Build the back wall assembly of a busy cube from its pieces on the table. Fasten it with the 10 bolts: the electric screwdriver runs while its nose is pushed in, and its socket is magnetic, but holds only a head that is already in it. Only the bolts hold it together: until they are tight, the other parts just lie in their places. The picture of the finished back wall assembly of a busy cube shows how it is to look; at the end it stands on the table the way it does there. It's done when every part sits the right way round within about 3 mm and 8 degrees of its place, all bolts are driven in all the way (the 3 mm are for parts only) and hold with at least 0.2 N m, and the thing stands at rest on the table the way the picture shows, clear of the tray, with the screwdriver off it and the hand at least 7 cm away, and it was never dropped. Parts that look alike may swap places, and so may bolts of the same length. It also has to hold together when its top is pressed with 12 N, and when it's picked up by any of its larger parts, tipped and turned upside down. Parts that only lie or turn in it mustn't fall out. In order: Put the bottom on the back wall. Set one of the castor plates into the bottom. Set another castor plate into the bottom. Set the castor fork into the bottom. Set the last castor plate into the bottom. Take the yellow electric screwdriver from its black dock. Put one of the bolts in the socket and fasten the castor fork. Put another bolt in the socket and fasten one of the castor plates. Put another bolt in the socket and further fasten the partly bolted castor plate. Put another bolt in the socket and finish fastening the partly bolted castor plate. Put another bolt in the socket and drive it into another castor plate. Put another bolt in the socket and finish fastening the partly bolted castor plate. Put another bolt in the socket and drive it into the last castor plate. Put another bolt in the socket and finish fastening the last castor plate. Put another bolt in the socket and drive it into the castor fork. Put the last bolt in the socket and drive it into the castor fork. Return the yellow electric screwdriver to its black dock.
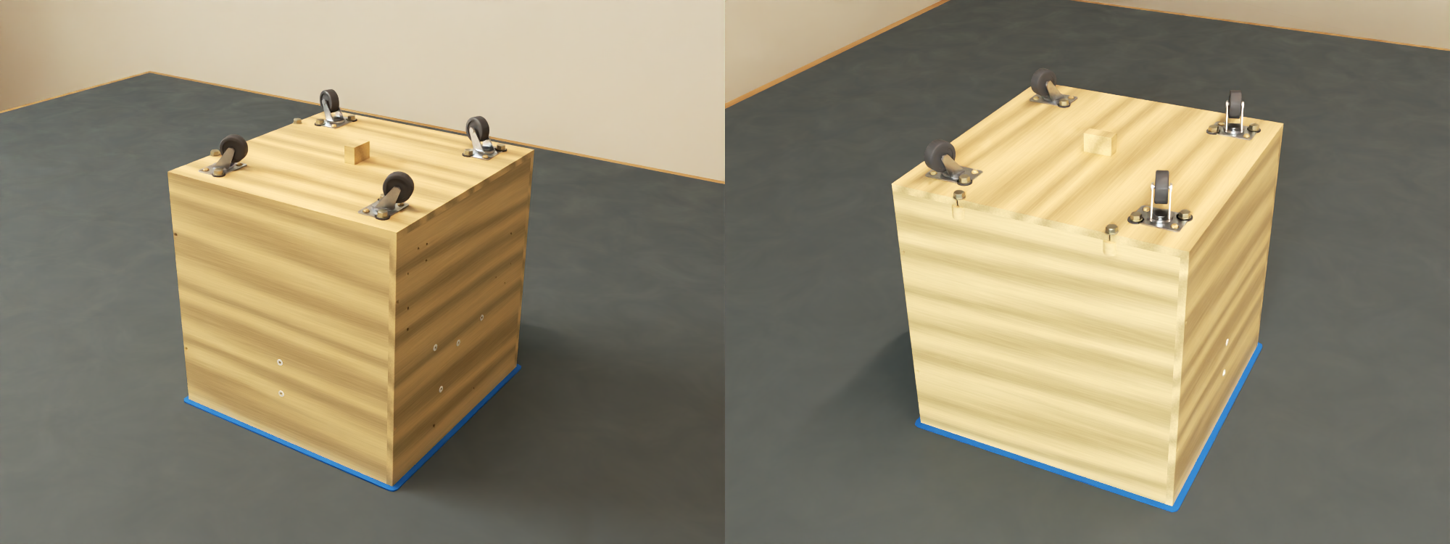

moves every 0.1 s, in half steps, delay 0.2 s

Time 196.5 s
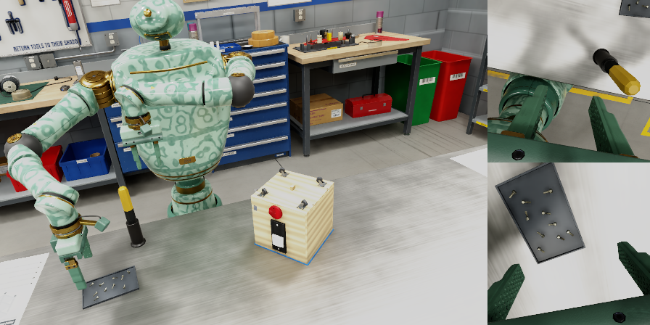C527 R385654420498600499524500403105e338589473 L421615483499600499404499472048e491566493

R529498507 B499485500
R527498508 B499486499
R527498506 B499486499
R527500506 B500487500
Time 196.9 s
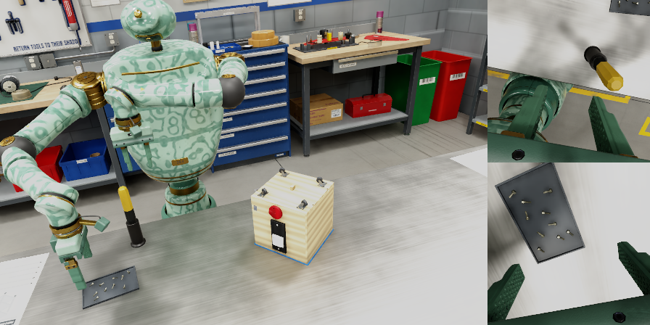C527 R385654420498600499524500403105e335590470 L414615482499600499404499472048e485566491

R525498508 B500488500
R525498508 B499488500
R521498506 B499489500
R519500506 B500489500
